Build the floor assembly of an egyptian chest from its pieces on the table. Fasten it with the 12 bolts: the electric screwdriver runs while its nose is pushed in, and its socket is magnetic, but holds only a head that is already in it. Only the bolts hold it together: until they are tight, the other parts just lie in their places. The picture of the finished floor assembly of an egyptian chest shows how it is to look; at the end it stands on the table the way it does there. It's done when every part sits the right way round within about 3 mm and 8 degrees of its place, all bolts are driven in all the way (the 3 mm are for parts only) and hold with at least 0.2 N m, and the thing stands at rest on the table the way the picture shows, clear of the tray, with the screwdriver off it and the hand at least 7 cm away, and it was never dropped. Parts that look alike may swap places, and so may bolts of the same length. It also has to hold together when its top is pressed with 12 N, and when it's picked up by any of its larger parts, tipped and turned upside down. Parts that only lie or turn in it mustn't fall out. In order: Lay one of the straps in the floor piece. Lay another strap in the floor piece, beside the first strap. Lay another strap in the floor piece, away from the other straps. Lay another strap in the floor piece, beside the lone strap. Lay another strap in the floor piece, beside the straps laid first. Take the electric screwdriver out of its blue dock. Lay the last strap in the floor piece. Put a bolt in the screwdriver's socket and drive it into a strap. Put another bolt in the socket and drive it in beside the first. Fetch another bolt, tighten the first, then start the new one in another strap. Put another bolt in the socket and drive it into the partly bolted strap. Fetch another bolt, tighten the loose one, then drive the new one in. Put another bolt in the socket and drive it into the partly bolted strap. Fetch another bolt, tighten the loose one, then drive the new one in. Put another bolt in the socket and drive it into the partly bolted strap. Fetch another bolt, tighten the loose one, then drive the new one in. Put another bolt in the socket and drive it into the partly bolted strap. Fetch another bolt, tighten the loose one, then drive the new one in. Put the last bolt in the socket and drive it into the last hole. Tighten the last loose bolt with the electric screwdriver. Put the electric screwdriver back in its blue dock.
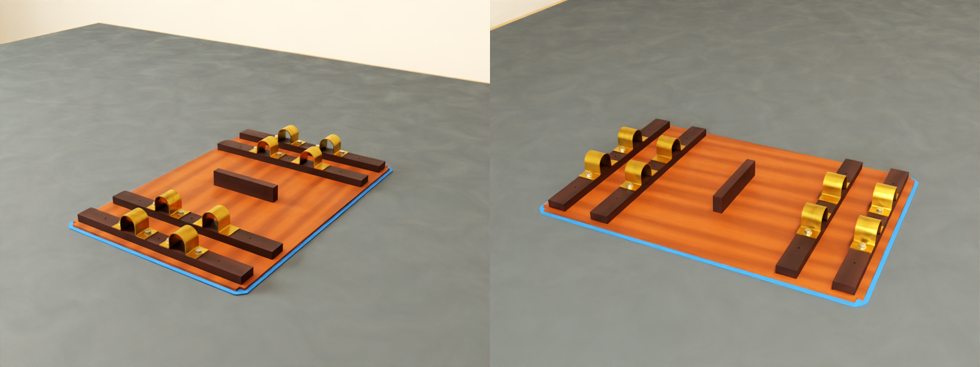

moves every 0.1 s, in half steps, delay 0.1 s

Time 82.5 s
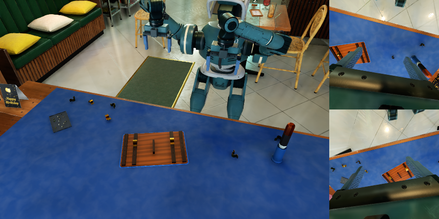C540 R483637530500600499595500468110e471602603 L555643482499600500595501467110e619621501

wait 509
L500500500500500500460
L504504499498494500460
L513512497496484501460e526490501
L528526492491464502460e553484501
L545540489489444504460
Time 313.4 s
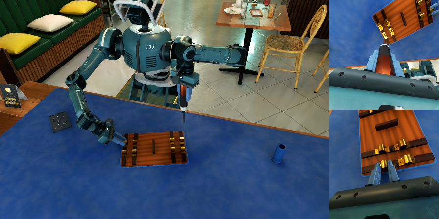C540 R440719450570571503505500400019e374675518 L512657453500600500422500563030e570629492

hold
hold
hold
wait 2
R500494502
R500488502
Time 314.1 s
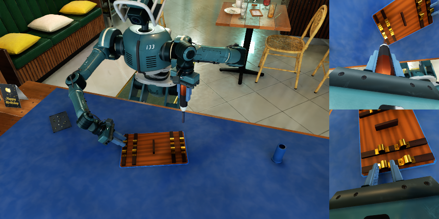C540 R440719450570571503505500400030e374675518 L512657453500600500422500563030e570629492

R498478502
R496470501500502500500
R482466509505506505500
R464472517513510509480
R443484527518518514500
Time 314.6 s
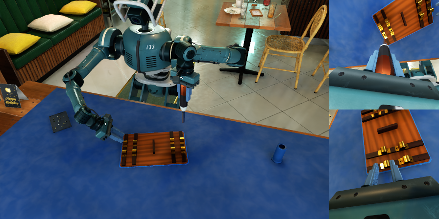C540 R437712452569573503501503400030e371672519 L512657453500600500422500563030e570629492

R423496535523524519500e445468530
R410502539526528524500
R408504540526532524500
R406506542523534525500
R405508544523534525500
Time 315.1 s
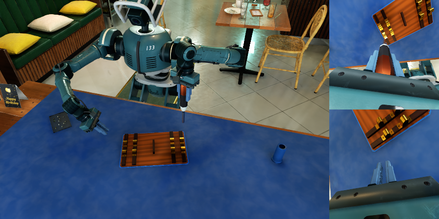C540 R412712463552585504469523408010e354663530 L512657453500600500422500563030e570630492

R406508542521534525500
R405508544519534524500
R405506544518536524500
R404506542517538526500
R404506540515538526500
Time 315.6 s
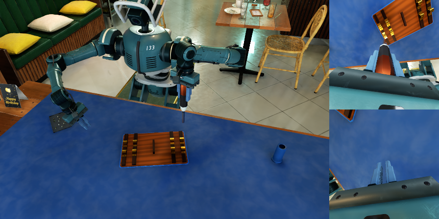C540 R388713474534594505438527427010e345658540 L512657453500600500422500563030e570630492

R404506542513538525500
R403504543511538525500e476478546
R404504542509538526500
R404504540507538526500
R408504540505538526500
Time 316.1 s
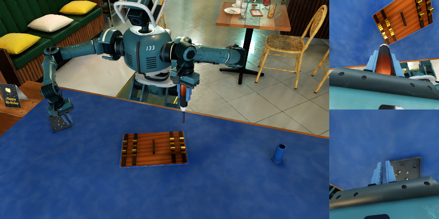C540 R362714485513599506411514458010e338653553 L512657453500600500422500563030e570630491

R421510535504534521500
R439516528503526517500
R461520519502516511500
R482522509501508506500
R491518502
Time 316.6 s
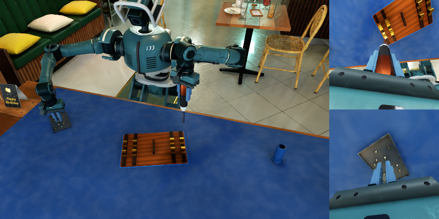C540 R346718493499600507402501481010e335653562 L512657453500600500422500563030e570630492

R498512502
R500506500
hold
hold
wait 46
L496498501
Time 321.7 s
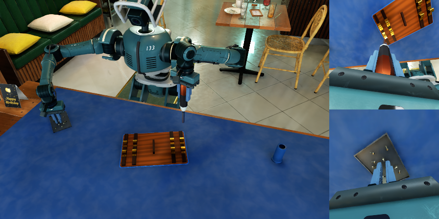C540 R345720493498600508402500482010e335654562 L512657453500600500422500563030e570630492

R500504500500504500500 L487500502
R498508500498506500500 L473502505
R498510502 L449504508
R500508502 L429506510
R500506500 L412508513
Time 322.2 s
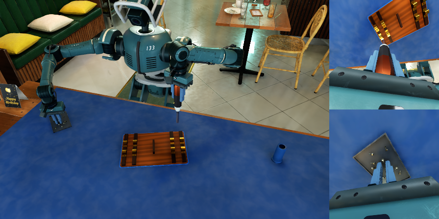C540 R345722493499600507401500485010e335654562 L501658455501600500422500563030e564628487

R500506500 L403508513e437474467
L400510512
R500502500500500500490 L401510512
L401510514
L401508512
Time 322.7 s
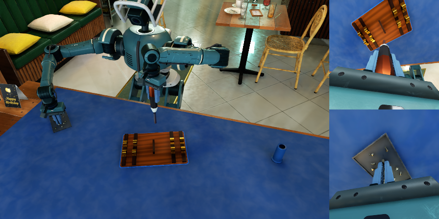C540 R345723493499600507401500485002e335654562 L477661458501600500422500563030e549623480

L401508512e416482483
L401508512
L401508512
L400508512
L400508512
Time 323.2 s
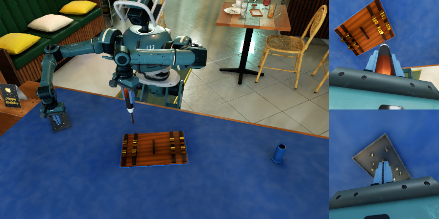C540 R345723493499600507401500485002e335654562 L447664462501600501422500563030e520620475

L404510511
L412512511
L422512511498500502500
L442514506
L463514503
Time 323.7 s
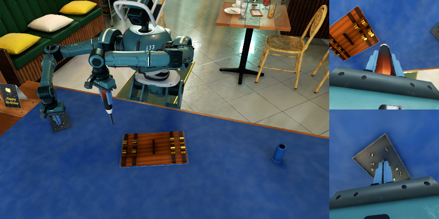C540 R345723493499600507401500485002e335654562 L425668465501600500422500563030e500621476

L484512501
L496508501
hold
hold
hold
hold
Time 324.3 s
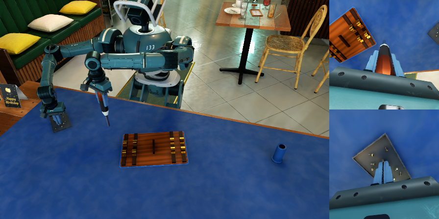C540 R345723493499600507401500485002e335654562 L422670465500600500422500563030e496623477

hold
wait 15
R500498502
R500492500
R505480497501498496500
R513470495500494492500
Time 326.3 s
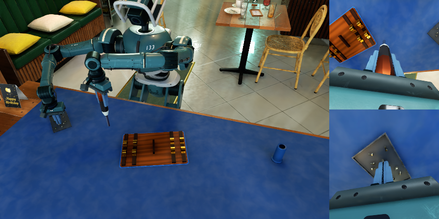C540 R345721493499600507401500484002e335654562 L422670465500600500422500563030e496623477

R531472488493486482500
R551478482490476471500
R573488472484464458500
R592494462476456450500
R598494459468454447500
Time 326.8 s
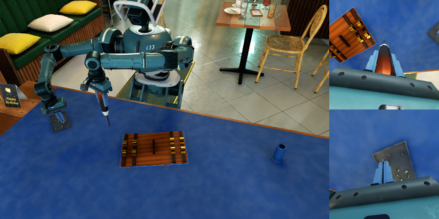C540 R358716488525597500411523461002e336656561 L422670465500600500422500563030e496623477

R598494459464456448500
R598494459457460448500
R598492461453462450500e509540486
R598490461449466451500
R594488460446470452500
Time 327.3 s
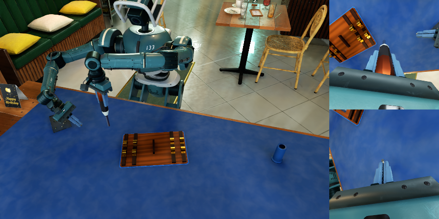C540 R385715477570571487450534420002e338667557 L422671465500600500422500563030e496623477

R592488462444474454500
R587488463445480458500
R580488467456488466500
R573488474466494477500
R559490481478496487500
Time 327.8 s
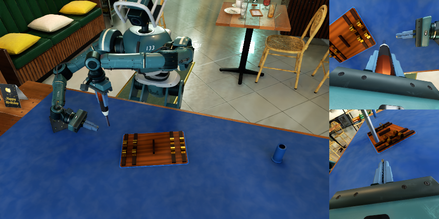C540 R406713467592533479475508404002e345681552 L422670465500600500422500563030e496623477

R545492489491498494500
R530494492
R517496495
R508498500
hold
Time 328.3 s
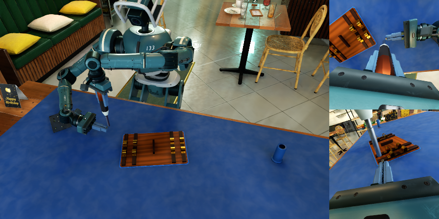C540 R417711464594525478477500403002e349686548 L422670465500600500422500563030e496623477

R500500500
hold
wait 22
R502498500502500502500
R505496503502500509500
R507494506502500509500
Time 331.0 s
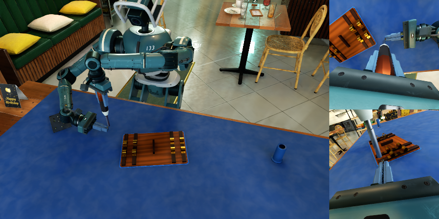C540 R418710464594527478477500403002e349685548 L422670465500600500422500563030e496623477

R507496504501500504500
R508498502
R506496501
hold
R500496502
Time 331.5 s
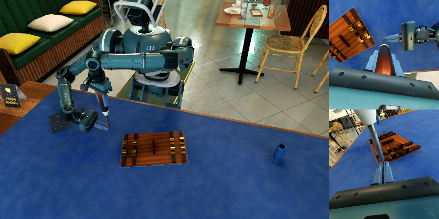C540 R420709465593530478477500403002e348683548 L422670465500600500422500563030e496623477

R500496502
R500496500
R500496500 L500498500500504500500
R500496500500500500500 L500500500500510500500
L500500500500514500500
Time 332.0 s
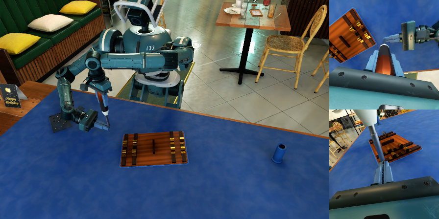C540 R420709465593530478477500403002e348683548 L422670465500600500423500564030e496623477

L500500500500516500500e498496502
L500500500500514500500
L500500502
hold
hold
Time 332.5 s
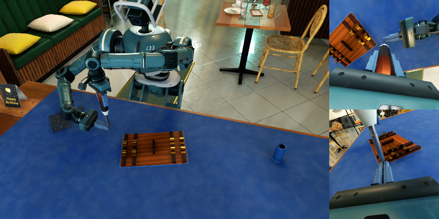C540 R420709465593530478477500403002e348683548 L422670465500600500431501572030e496623478

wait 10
L500500500500502500500
hold
L500500500500500500500
L500502500500506500500
L500502500500518500500
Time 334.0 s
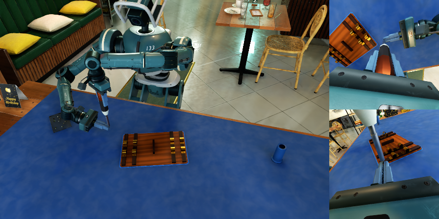C540 R420708465593530478477500403002e348683548 L422670465501600500431501573030e495623478

L500502500500526500500
L500500500500528500500
L500500500500526500500
L500500500500526500500
L500502500500528500500
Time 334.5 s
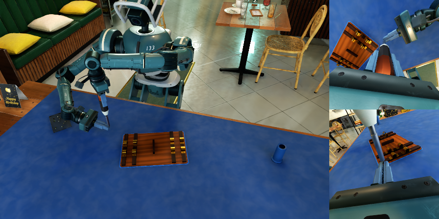C540 R420708465593530478477500403002e348683548 L422670465501600499451501587030e495624477

L500502500500528500500
L500500500500526500500
L500498500500526502500
L500498500500528500500
L500498500500528500500
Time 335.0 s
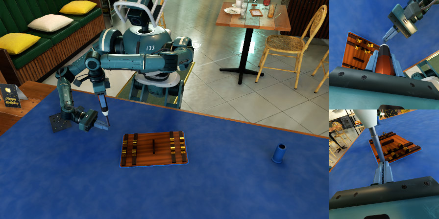C540 R420708465593530478477500403001e348683548 L422670465500600499475501597030e495625477

L500498500500526500500
L500498500500526502500
L500500500500528500500
L500500500500528500500
L500498500500526500500
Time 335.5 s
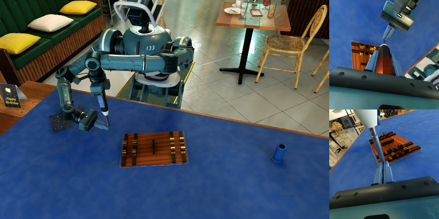C540 R420708465593530478477500403002e348683548 L422670464500600499501501600030e495626476

L500498500500526500500
L500498500500528500500
L500498500500528500500
L500498500500526502500
L500498500500526502500
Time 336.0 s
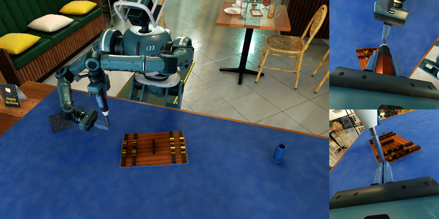C540 R420708465593530478477500403002e348683548 L422670464500600499527501596030e495627476

L500498500500520500500
hold
hold
hold
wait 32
R500502500500500500515
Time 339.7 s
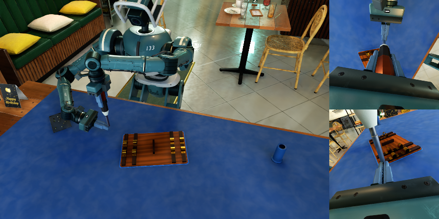C540 R420708465593530478477500403002e348683548 L422670464500600499538501593030e495627476

R500502500500500500508
hold
hold
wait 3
R495500503 L502496498
R489502504 L509494498
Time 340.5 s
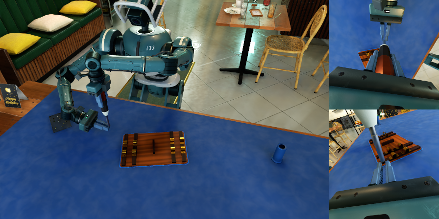C540 R420709465593530478477500403009e348683548 L422670464500600499538501593030e495627476

R478504506504502501500 L520496492500496500500
R465506509510504502500e487484512 L533502486500488500500
R454508515525508505500 L548512477500480500500
R445508519544514507500 L559522471500474500500
R440508524559522510500 L559528469500472498500
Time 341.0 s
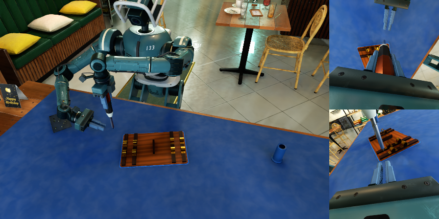C540 R412710467591534478473509404009e345680551 L429671461500600499530501596030e502628474

R439508526571530514500 L552530474500474498500
R437508528576538516500 L536530483500480500500
R435508529576544516500 L520530490500488500500
R435508529572548517500 L509528496
R435508529570552518500 L502524498
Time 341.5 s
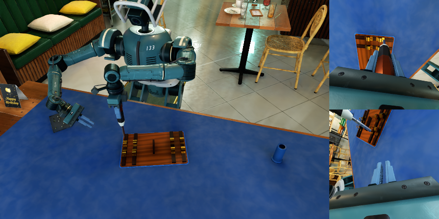C540 R395712475579558482444558441009e338666557 L441680455500600499509501600030e514632471

R437508530568556518500 L500516500
R435508529563560519500e491456516 L500508500
R435506529559564522500 L500502500e502494500
R435504529554566523500e494468517
R435504529550570523500
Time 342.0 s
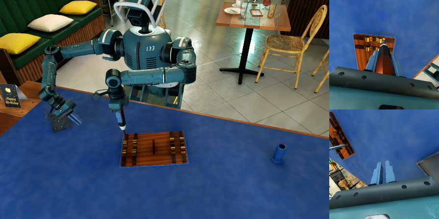C540 R378713483557581488421558519009e335654562 L441685455501600499509500600030e515634470

R435508529546574524500
R433504529542576525500
R434506531538576526500
R435506529531576527500
R437504528525576528500
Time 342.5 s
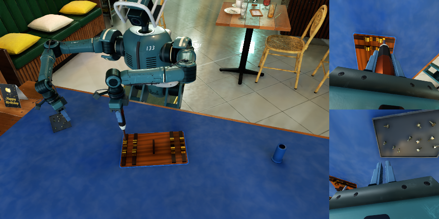C540 R360714491530595494451520585009e334649567 L441685455501600499509501600030e515634470

R446508526519566524500e498486508
R460514518512550519500
R475522511508532512500
R489524506503514507500
R496516501500504502500
